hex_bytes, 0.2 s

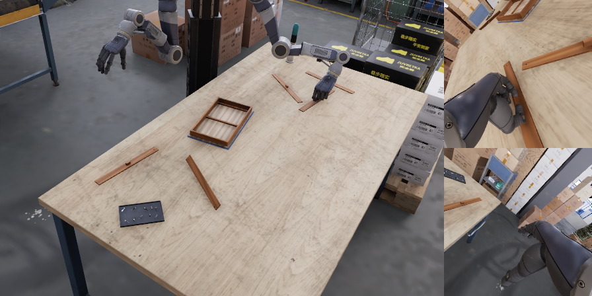R -396 893 1622, -13 97 -21, -49 -25 -84, 96, tips 15 -12 123, 21 106 124, 4 106 125, -13 107 122, -28 104 102. L 564 1115 1830, 0 100 0, 68 0 74, 5, tips 17 -32 106, 18 -62 107, 6 -44 66, -10 -42 59, -22 -41 54. Base. Camera 1115, 4 62 78, 100 -7 0

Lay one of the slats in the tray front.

8008008008008008000008008008008008008008008008008008008008008008008017FE7EC800800800FFF80080080080080E801800800800800800800800800800800800800
